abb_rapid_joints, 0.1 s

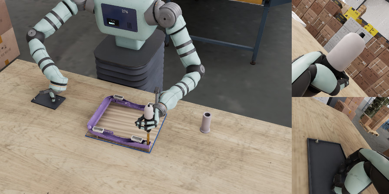R joints 63 40 -78 85 124 -140 -106, 432 -242 3, 12 -13 -98, -74 -67 0, 2, tips 15 29 91, 15 51 92, 6 36 63. L joints 13 36 -6 99 6 -12 128, 590 303 178, 71 -71 1, -71 -71 4, 0, tips 13 -32 102, 17 -37 103, 3 -36 101. Torso joints 241. Base. Camera 1477 688 1132, -71 -28 -64, -37 93 1
T_ROB_R: MoveAbsJ [63.4,40.2,-77.5,84.6,124.4,-139.5,-105.5], vmax, fine, tool0;
T_ROB_R: g_MoveTo 2.2;
T_ROB_R: Set_thumb [14.7,28.7,90.5];
T_ROB_R: Set_index [15.0,50.5,91.8];
T_ROB_R: Set_middle [5.6,36.4,62.5];
T_ROB_L: MoveAbsJ [12.6,35.8,-6.2,98.8,6.0,-12.3,128.2], vmax, fine, tool0;
T_ROB_L: g_MoveTo 0.0;
T_ROB_L: Set_thumb [12.6,-31.6,101.9];
T_ROB_L: Set_index [17.1,-36.6,103.1];
T_ROB_L: Set_middle [3.5,-35.6,100.9];
Set_torso [241.1];
Set_base [0.0,0.0,0.0];

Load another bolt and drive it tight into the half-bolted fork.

T_ROB_R: MoveAbsJ [62.8,39.9,-76.9,84.0,123.7,-139.2,-106.5], vmax, fine, tool0;
T_ROB_R: g_MoveTo 2.4;
T_ROB_R: Set_thumb [14.8,28.7,90.5];
T_ROB_R: Set_index [14.8,50.2,91.8];
T_ROB_R: Set_middle [5.5,36.6,62.1];
T_ROB_L: MoveAbsJ [12.6,35.7,-6.1,98.7,6.0,-12.2,128.2], vmax, fine, tool0;
T_ROB_L: Set_thumb [19.6,-48.7,94.9];
T_ROB_L: Set_index [15.2,-15.7,88.8];
T_ROB_L: Set_middle [3.7,-35.2,100.9];
